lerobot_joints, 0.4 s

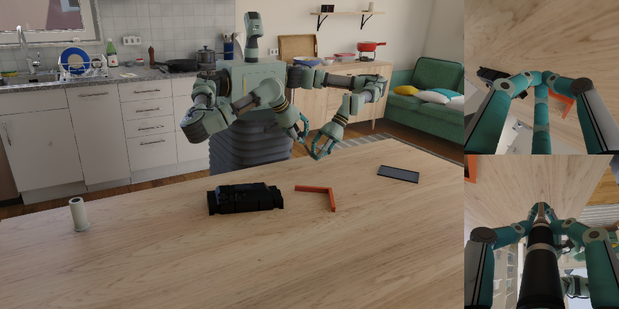R joints 76 31 -61 118 -116 94 92, 423 5 176, 0 58 -81, -81 48 34, 23, tips 0 -21 146, 18 9 145, -16 8 144. L joints 85 50 -93 119 -98 62 138, 426 89 79, 0 -58 -81, 0 81 -58, 0, tips 0 7 147, 5 -3 146, -5 -3 146. Torso joints 254. Base. Camera 1375 -708 625, -83 38 -41, 42 91 -1
{"right_j1.pos": 76.4, "right_j2.pos": 31.0, "right_j3.pos": -61.4, "right_j4.pos": 117.8, "right_j5.pos": -115.5, "right_j6.pos": 94.1, "right_j7.pos": 91.8, "right_grip.pos": 16, "right_thumb_x.pos": 0.0, "right_thumb_y.pos": -21.3, "right_thumb_z.pos": 145.7, "right_index_x.pos": 18.1, "right_index_y.pos": 8.9, "right_index_z.pos": 145.5, "right_middle_x.pos": -15.9, "right_middle_y.pos": 7.6, "right_middle_z.pos": 144.4, "left_j1.pos": 85.4, "left_j2.pos": 49.7, "left_j3.pos": -93.0, "left_j4.pos": 119.3, "left_j5.pos": -98.3, "left_j6.pos": 61.8, "left_j7.pos": 137.8, "left_grip.pos": 0, "left_thumb_x.pos": 0.0, "left_thumb_y.pos": 6.5, "left_thumb_z.pos": 146.5, "left_index_x.pos": 5.0, "left_index_y.pos": -2.8, "left_index_z.pos": 146.3, "left_middle_x.pos": -4.5, "left_middle_y.pos": -3.2, "left_middle_z.pos": 145.9, "t1.pos": 254.3, "forward.pos": 0.0, "left.pos": 0.0, "turn_left.pos": 0.0}

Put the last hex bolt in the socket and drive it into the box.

{"right_j1.pos": 76.3, "right_j2.pos": 30.7, "right_j3.pos": -61.7, "right_j4.pos": 117.9, "right_j5.pos": -115.9, "right_j6.pos": 93.9, "right_j7.pos": 92.1, "right_grip.pos": 6, "right_thumb_x.pos": 2.0, "right_thumb_y.pos": 1.7, "right_thumb_z.pos": 133.7, "right_index_x.pos": -7.9, "right_index_y.pos": -11.1, "right_index_z.pos": 125.5, "right_middle_x.pos": 3.1, "right_middle_y.pos": -4.3, "right_middle_z.pos": 131.5, "left_j1.pos": 85.4, "left_j2.pos": 49.7, "left_j3.pos": -93.0, "left_j4.pos": 119.3, "left_j5.pos": -98.3, "left_j6.pos": 61.8, "left_j7.pos": 137.8, "left_grip.pos": 10, "left_thumb_x.pos": 0.0, "left_thumb_y.pos": -10.9, "left_thumb_z.pos": 136.3, "left_index_x.pos": -15.6, "left_index_y.pos": 8.6, "left_index_z.pos": 130.7, "left_middle_x.pos": 14.8, "left_middle_y.pos": 9.0, "left_middle_z.pos": 131.4, "t1.pos": 254.4, "forward.pos": 0.0, "left.pos": -0.1, "turn_left.pos": 0.0}
